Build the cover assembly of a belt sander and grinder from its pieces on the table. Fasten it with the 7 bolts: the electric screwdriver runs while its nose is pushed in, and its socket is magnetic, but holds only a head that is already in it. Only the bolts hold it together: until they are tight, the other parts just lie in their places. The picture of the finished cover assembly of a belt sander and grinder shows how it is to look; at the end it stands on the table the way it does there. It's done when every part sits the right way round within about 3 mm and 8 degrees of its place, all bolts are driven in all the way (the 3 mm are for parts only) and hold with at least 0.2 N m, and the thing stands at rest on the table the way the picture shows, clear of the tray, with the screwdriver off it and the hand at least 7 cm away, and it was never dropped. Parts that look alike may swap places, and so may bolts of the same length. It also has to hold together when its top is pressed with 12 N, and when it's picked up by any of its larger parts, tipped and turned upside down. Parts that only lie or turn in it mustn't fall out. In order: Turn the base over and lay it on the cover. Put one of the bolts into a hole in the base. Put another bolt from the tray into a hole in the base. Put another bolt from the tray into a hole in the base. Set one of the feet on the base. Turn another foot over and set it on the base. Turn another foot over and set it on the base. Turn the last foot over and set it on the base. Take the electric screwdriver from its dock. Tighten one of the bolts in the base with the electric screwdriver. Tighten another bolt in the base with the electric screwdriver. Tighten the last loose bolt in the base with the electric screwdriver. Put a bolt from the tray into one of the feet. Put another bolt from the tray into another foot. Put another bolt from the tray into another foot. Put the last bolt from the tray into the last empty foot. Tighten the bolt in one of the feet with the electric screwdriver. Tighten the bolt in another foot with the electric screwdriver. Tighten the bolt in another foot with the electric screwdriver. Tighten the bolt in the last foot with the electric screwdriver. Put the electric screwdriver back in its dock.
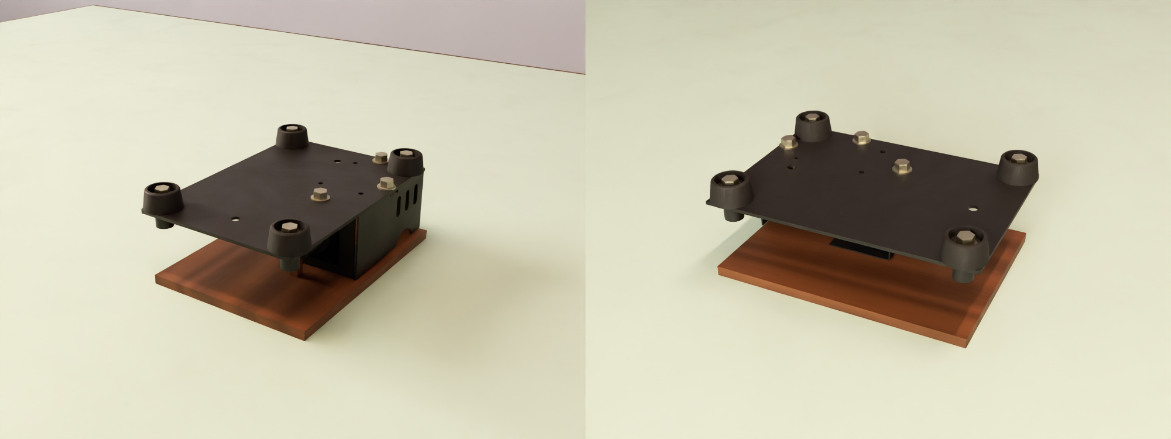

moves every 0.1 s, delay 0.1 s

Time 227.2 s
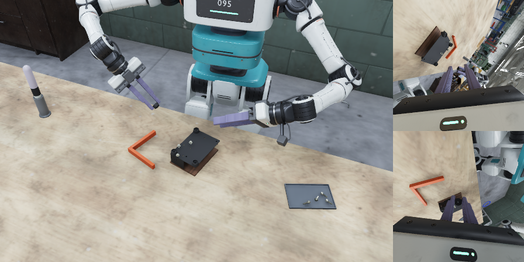C544 R463696488562578488570453554022e395639567 L514683450412541526452429448036e623668487

R545484473496505484500 L484501514
R544484472497505483500 L485500512
R544486473497504483500 L488499510
R542488475497504485500 L493500506
R537488477498504487500
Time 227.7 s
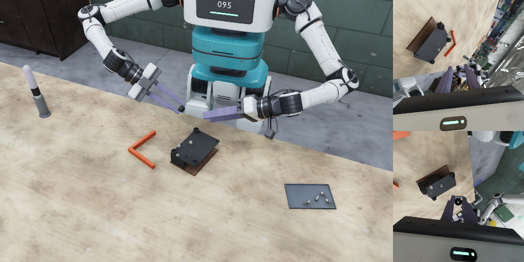C544 R488688473581555478557436552022e399646555 L506683457412541526452429448036e621671487

R527489483498503490500
R517492489498502493500
R508496495499501496500
hold
hold
